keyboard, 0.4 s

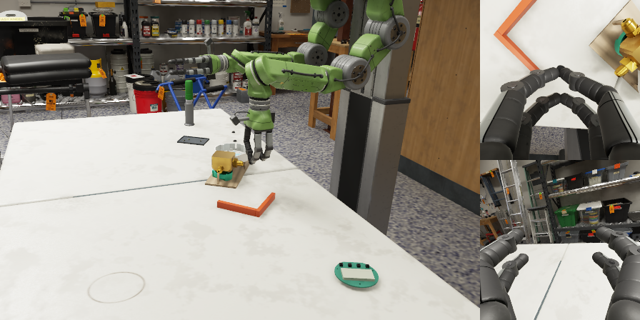R -191 256 1490, -78 0 -63, -62 17 77, 90, tips 18 -53 146, 18 53 146, -18 53 146, -18 -53 146. L 65 469 1223, 0 100 0, -42 0 91, 0, tips 18 7 147, 18 -9 148, -18 -4 146, -18 7 146. Base. Camera 1355, 1 37 93, 100 -3 0

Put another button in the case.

R> d41 f42 s32 i13 q11
